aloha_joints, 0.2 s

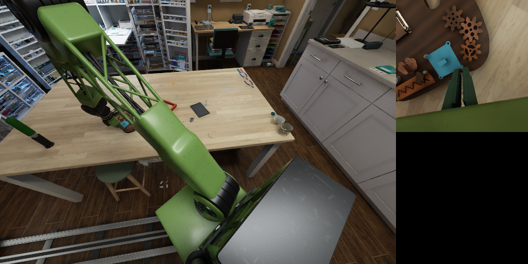R joints -16 42 113 -26 27 123, 780 154 19, 6 -19 -98, -99 -12 -4, 6. Torso joints 555. Base. Camera -2 145 710, 48 -41 -78, -65 -76 0
[-0.277, 0.739, 1.971, -0.460, 0.472, 2.148, 0.06, 0.555, 0.000, 0.000, 0.000]

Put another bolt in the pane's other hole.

[-0.277, 0.742, 1.972, -0.463, 0.470, 2.152, 0.00, 0.555, 0.000, 0.000, 0.000]
